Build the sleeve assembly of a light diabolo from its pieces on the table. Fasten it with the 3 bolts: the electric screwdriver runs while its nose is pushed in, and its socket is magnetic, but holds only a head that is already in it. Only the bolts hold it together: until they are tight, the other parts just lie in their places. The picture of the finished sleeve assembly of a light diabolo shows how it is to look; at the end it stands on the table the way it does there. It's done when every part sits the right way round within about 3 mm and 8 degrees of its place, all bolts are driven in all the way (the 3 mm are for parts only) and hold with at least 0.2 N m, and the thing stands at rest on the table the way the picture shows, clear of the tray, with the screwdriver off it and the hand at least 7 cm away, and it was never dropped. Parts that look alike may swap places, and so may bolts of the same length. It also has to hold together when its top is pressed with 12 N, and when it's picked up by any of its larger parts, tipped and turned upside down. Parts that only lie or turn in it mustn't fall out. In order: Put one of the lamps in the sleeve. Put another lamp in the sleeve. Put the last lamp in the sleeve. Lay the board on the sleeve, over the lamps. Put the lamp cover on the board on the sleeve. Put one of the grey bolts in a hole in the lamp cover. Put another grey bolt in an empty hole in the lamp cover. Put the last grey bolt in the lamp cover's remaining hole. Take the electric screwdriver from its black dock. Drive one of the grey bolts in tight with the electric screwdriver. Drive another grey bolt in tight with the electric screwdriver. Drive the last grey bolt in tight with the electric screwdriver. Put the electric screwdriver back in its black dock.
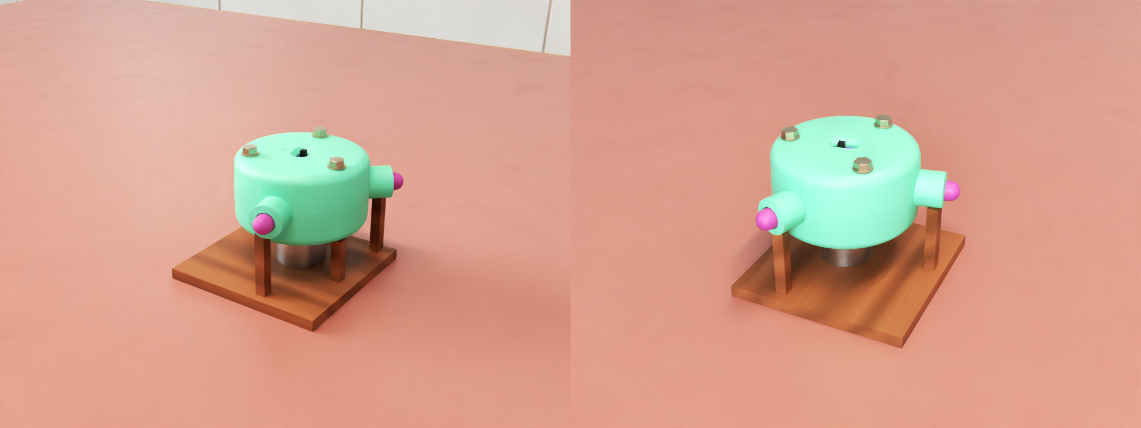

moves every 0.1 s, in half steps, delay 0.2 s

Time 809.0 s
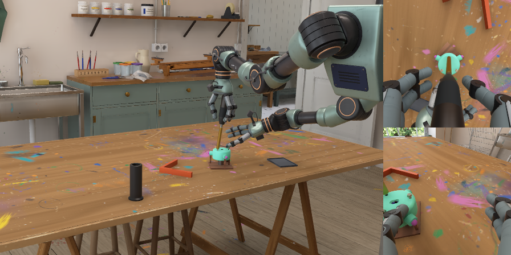C513 R540621739410541513508487599120t500431645i512568647m488568647e643573674 L528593712500600500429500570046t500532646i512469647m488469647e561546640

hold
hold
hold
hold
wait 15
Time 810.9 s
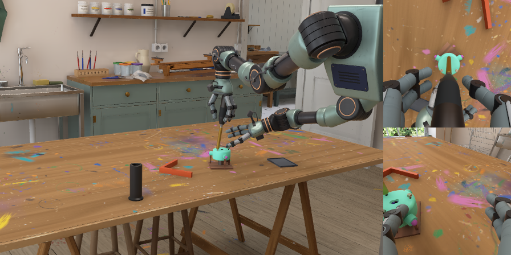C513 R540621739410541513508487599120t500431645i512568647m488568647e643573674 L528593712500600500429500570046t500532646i512469647m488469647e561546640

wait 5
L501496498
L503496499
L502494501
L504496501
L505496504
L507496505
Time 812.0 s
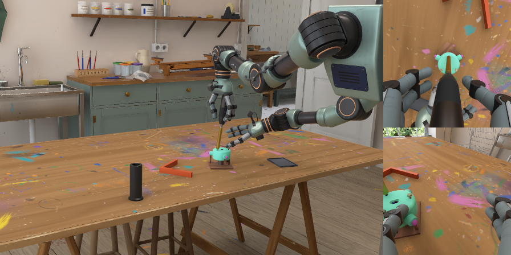C513 R540621739410541513508487599120t500431645i512568647m488568647e643573674 L529592712499600500429500570046t500532646i512469647m488469647e561545640

L507496505
L507496505
L507498505
L506496502
